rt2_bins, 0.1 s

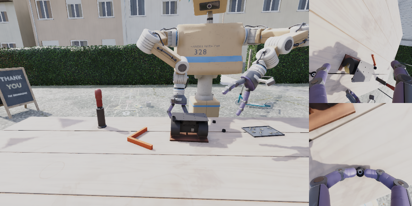R 309 -214 14, 13 -6 -99, -46 -89 -1, 13, tips 0 -16 130, 0 14 130. L 513 -14 178, 32 -63 -70, 39 -59 71, 126, tips 0 75 146, 0 -74 147. Base. Camera 1150 -287 366, -96 -6 -28, -5 100 -2

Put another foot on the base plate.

0 134 126 140 127 128 146 234 128 128 128 128 128 128 128 128 128 128 128 128 0 128 128 128 128 128 128 128 128 128
